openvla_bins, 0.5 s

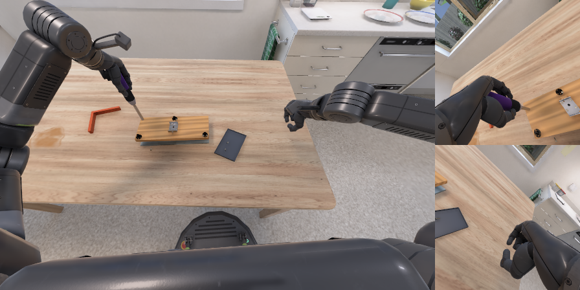R 259 -74 539, -1 54 84, -6 -84 53, 2, tips 18 34 107, 18 60 108, 7 43 74, -10 40 66, -21 39 60. L -318 -193 508, -3 60 80, 19 79 -58, 23, tips 16 -27 124, 24 -64 125, 6 -66 124, -10 -43 56, -22 -42 50. Base. Head -3 53. Camera 558, 0 -53 -85

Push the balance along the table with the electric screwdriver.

128 128 128 128 128 128 7 128 128 128 128 128 128 128 128 128 128 128 128 128 128 128 128 128 128 128 128 128 19 128 128 128 128 128 128 128 128 128 128 128 128 128 128 128 128 128 128 128 128
